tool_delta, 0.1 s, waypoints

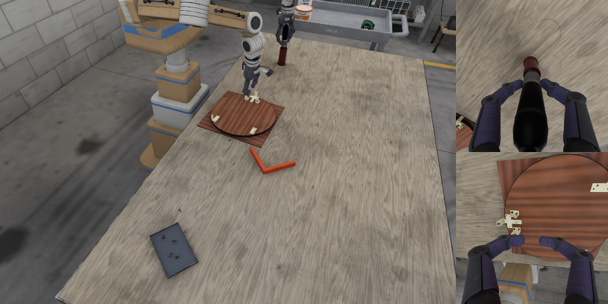R 104 706 1063, 3 98 19, -48 18 -86, 21, tips 0 -19 130, 0 19 130. L 306 689 1507, 5 100 -1, 88 -4 47, 28, tips 0 22 146, 0 -22 147. Base. Camera 824, 1 71 70, 100 -1 0

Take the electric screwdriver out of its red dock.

R500500501499501500501t500499501i500500500 L500500502500500500481t500473488i500536482 B500501500
